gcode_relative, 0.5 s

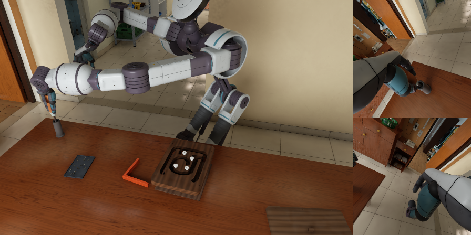R 591 -425 277, 0 0 -100, 50 -86 0, 16, tips 24 33 133, 26 84 135, 9 54 92. L 853 -280 177, 0 5 -100, -3 100 5, 25, tips 20 -37 153, 33 -82 154, 8 -83 154. Base. Camera 1066 1137 971, -48 -67 -56, -81 59 -2

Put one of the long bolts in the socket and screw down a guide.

T2 G91 G1 X0.2 Y0.3 Z75.5 A0.0 B0.0 C0.0 S10.1
